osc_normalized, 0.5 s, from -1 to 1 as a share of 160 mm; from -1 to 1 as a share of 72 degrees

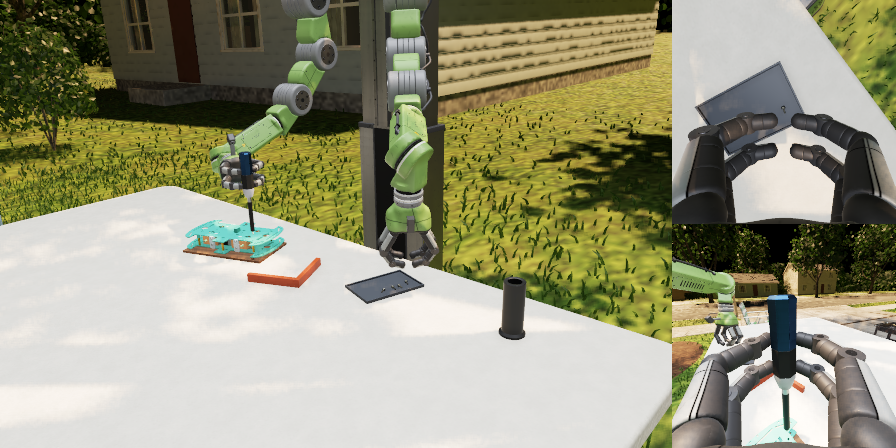R 528 64 212, 34 94 1, 94 -34 0, 21, tips 19 -19 145, 18 18 145, -18 19 145, -18 -18 144. L 407 476 58, -11 -12 -99, -73 68 0, 12, tips 19 14 131, 18 -14 130, -18 -14 130, -18 15 130. Base. Camera 1262 1208 550, -63 -70 -33, -73 68 -5

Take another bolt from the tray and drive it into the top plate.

[0.010, 0.003, -0.059, 0.000, 0.000, 0.000, 0.90, 0.000, 0.000, 0.000, 0.000, 0.000, 0.000, 0.000, 0.000, 0.000, 0.000, 0.000, 0.000, 0.000, 0.000, 0.000, 0.000, 0.000, 0.000, 0.80, 0.000, 0.000, 0.000, 0.000, 0.000, 0.000, 0.000, 0.000, 0.000, 0.000, 0.000, 0.000, 0.000, 0.000, 0.000]
